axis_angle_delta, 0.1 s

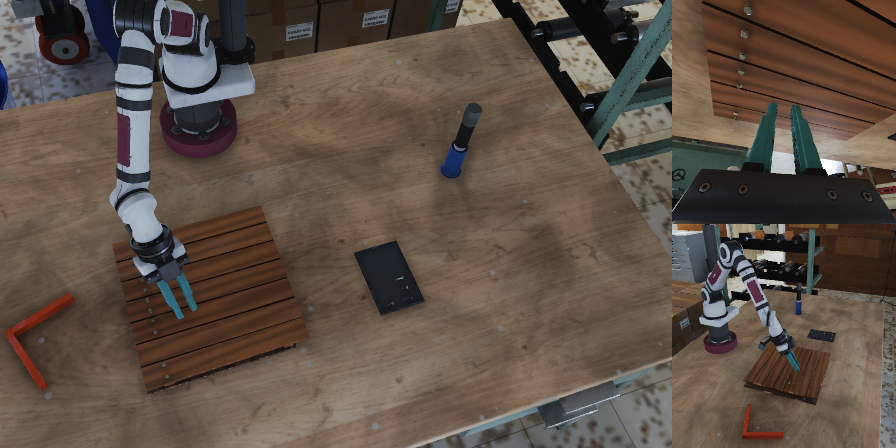R 468 -127 82, 41 15 -90, -30 95 3, 17. Camera 1003 -117 1210, -47 24 -85, 32 94 8

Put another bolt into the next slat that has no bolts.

position: 3.1 4.4 0.4; rotation: 0.06 -0.08 1.00 9.5; gripper: 1.6
